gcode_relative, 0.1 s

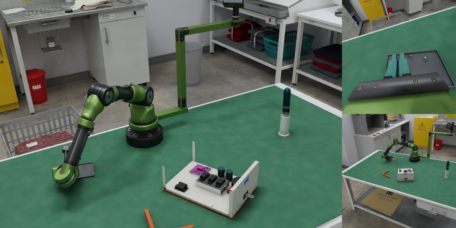R 76 -376 23, -89 17 -42, 19 98 0, 8. Camera 1417 -569 905, -79 40 -46, 47 88 -4

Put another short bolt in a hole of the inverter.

G91 G1 X0.0 Y0.0 Z0.0 A0.0 B0.0 C0.0 S5.0
